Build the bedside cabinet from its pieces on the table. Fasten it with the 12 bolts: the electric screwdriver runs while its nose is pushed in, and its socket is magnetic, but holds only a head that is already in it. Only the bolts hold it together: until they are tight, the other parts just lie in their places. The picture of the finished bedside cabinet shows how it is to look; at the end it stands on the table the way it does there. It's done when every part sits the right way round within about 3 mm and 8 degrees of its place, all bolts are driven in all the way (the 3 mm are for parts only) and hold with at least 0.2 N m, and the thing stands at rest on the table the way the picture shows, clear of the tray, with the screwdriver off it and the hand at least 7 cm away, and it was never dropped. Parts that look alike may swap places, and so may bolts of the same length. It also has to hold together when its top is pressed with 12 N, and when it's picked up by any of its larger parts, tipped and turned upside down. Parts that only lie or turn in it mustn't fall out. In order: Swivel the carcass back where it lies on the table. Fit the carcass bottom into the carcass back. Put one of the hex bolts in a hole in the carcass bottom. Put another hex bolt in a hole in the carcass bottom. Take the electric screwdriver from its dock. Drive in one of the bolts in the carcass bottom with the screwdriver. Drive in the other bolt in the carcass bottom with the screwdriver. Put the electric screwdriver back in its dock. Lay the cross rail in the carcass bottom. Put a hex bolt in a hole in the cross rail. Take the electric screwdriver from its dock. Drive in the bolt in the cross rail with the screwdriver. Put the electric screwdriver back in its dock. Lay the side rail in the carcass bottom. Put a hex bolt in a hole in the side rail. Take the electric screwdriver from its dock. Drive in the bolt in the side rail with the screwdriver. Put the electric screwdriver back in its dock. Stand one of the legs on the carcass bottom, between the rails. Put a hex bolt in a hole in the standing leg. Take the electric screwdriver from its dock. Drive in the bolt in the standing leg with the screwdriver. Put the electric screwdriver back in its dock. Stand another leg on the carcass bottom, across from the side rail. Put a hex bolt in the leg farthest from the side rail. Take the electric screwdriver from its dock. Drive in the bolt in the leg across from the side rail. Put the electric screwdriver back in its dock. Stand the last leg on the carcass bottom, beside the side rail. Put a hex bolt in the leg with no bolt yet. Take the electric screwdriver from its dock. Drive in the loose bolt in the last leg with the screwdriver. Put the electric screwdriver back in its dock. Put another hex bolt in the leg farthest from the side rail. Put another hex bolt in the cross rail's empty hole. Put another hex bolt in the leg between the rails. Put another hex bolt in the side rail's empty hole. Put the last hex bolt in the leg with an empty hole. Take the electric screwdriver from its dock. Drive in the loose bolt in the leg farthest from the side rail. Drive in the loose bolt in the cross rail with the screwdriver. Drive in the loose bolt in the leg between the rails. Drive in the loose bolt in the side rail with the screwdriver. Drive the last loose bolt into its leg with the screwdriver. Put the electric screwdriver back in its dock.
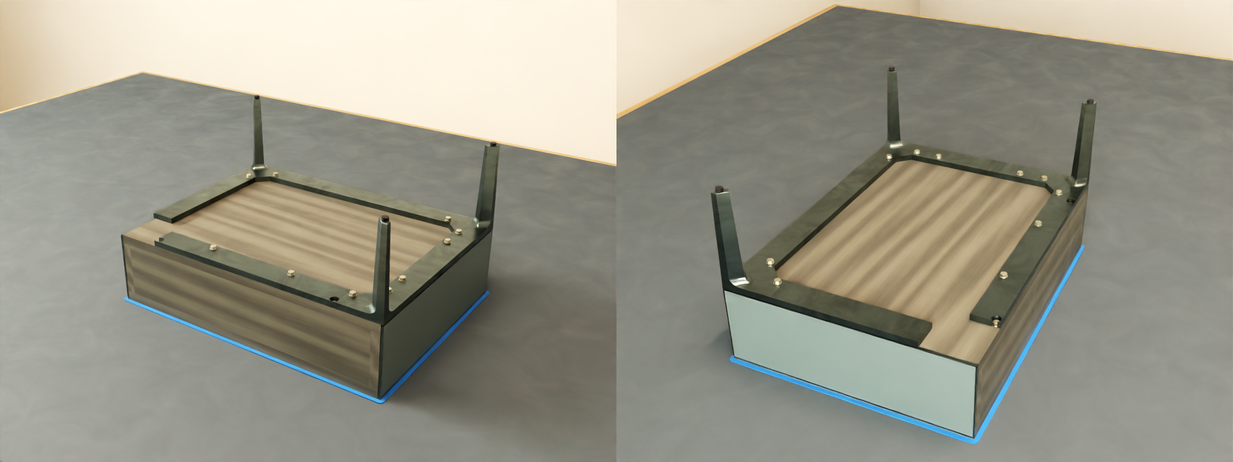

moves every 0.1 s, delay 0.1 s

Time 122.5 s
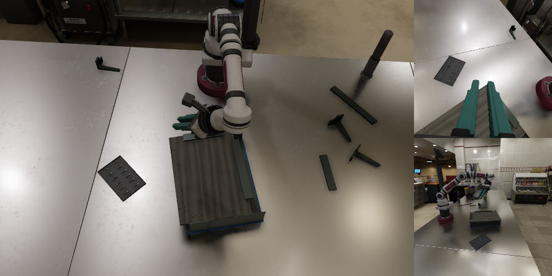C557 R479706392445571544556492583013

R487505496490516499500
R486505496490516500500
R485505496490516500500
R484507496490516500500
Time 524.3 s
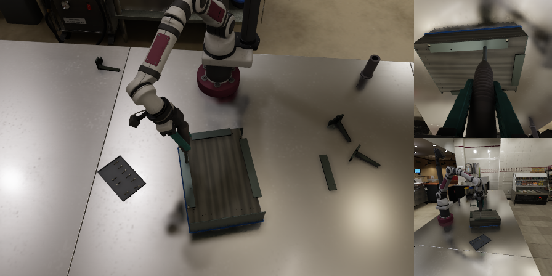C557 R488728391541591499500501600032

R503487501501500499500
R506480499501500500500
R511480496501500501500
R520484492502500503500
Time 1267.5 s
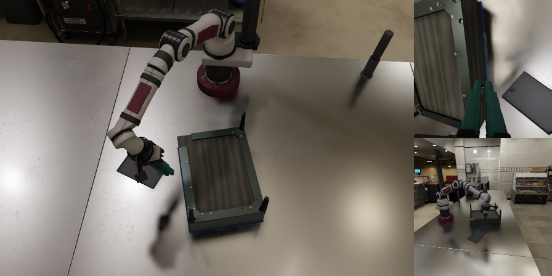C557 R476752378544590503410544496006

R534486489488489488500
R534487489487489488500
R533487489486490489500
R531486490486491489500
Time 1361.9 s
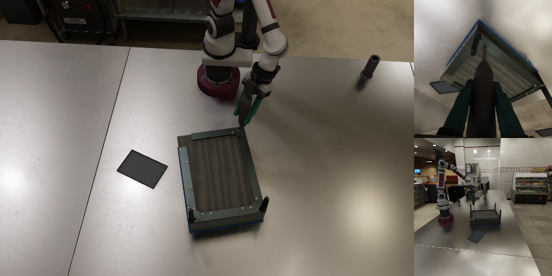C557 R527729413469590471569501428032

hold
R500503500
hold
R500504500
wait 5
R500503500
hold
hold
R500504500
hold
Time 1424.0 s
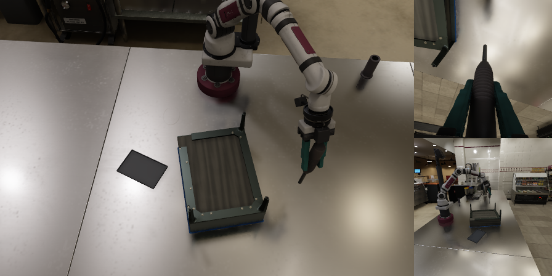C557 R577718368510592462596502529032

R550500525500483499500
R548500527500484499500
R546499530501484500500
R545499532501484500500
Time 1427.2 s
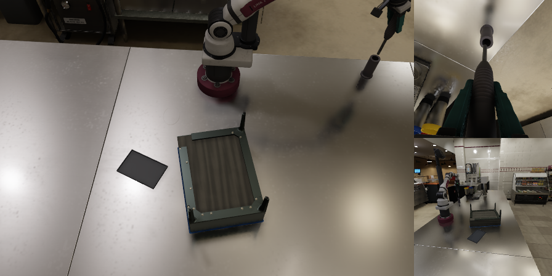C557 R665720507538591518457500590032

R500535498
R500535498
R499532497
R499525497
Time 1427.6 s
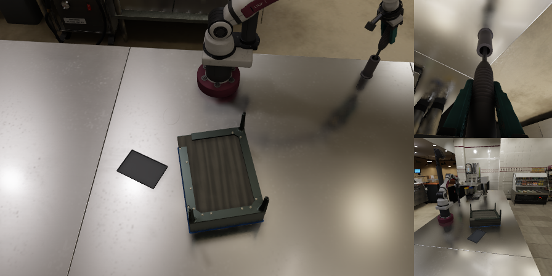C557 R665734507538590519456500590032

R499516498
R499509500
hold
hold
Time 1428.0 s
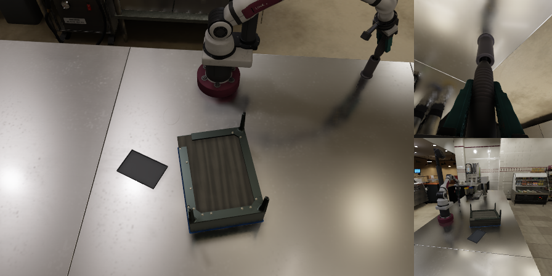C557 R665743507538590518456500590032

hold
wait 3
R500500500
R500501500
R499503500
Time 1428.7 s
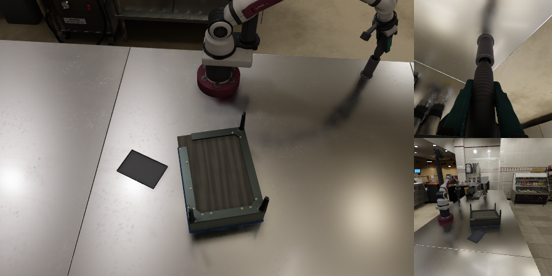C557 R665743507538590518456500590032

R499506500
R499508500
R499507500
R499504501
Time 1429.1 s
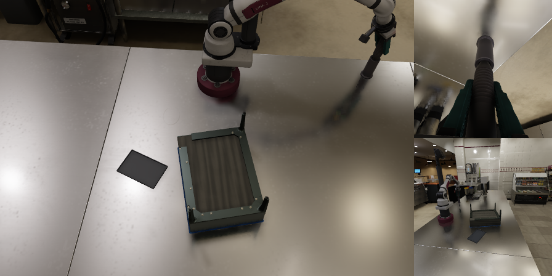C557 R665746507539590519456500590032

R500502501
hold
R499500500500500501500
hold
hold
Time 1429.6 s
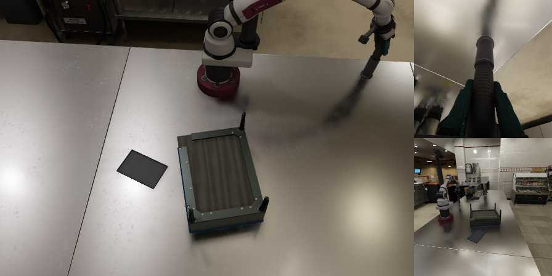C557 R665747507539590518456501590032

hold
R499501500500500501520
R499500500500500500500
R499500501
hold
R500500500
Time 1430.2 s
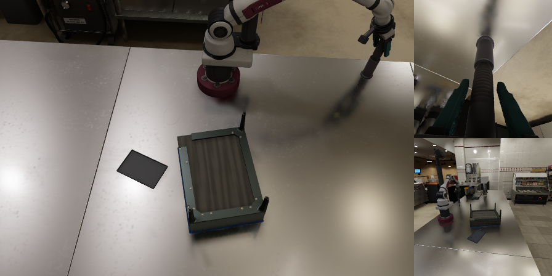C557 R665747507539590518456501590052

hold
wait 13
R500499500
R499497500
R498494499
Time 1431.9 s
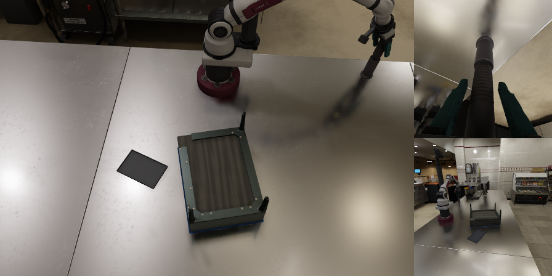C557 R665747507539590518456501590052

R496490498
R495487497
R493483496
R492480495
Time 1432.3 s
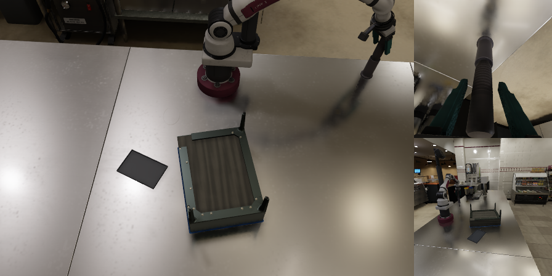C557 R663742506539590518456501590052

R491479495
R491479495
R492476496
R493473496
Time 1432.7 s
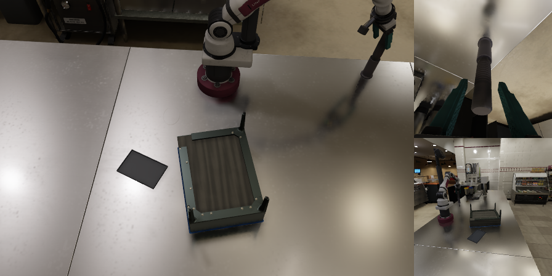C557 R659732504539590518456501590052

R494475497
R495478497
R497483498
R499487499
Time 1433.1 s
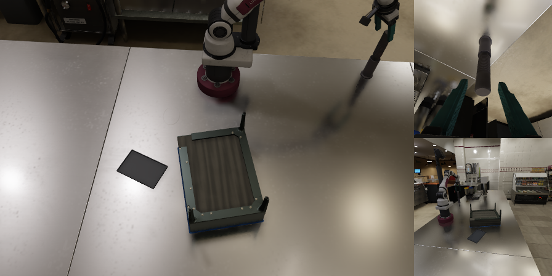C557 R657722503539590518456501590052

hold
R500498500
hold
hold
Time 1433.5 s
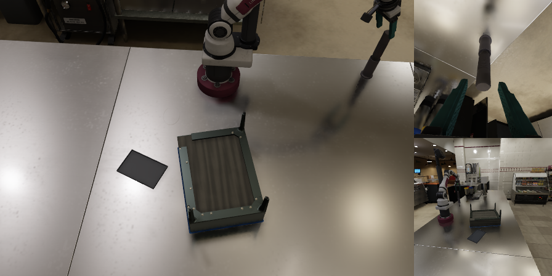C557 R657720503539590518456501590052

hold
hold
hold
hold
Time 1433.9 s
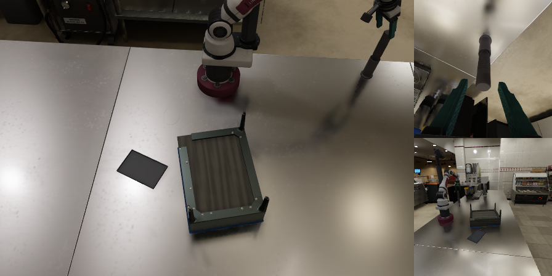C557 R657720503539590518456501590052

hold
hold
hold
hold
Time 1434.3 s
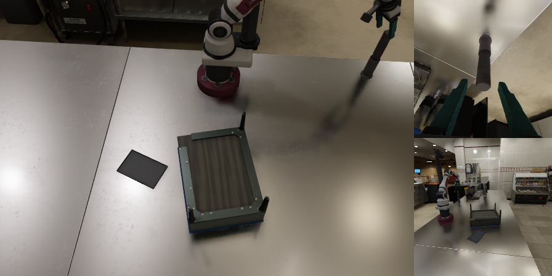C557 R657720503539590518456501590052

done
